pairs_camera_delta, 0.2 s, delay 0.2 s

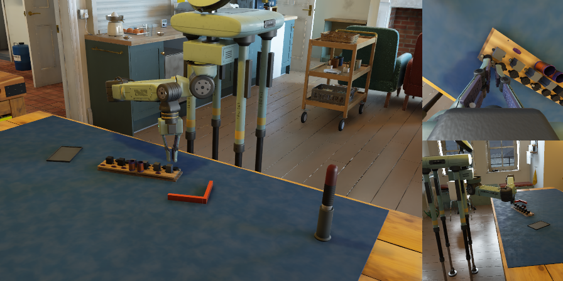R -150 61 1565, 1 96 27, -97 8 -25, 9. Base. Camera 707, 2 -93 -37

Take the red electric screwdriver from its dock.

position x=-1 y=-9 z=-4 grip=+1 | base forward=+0 left=+0 turn_left=+0.0
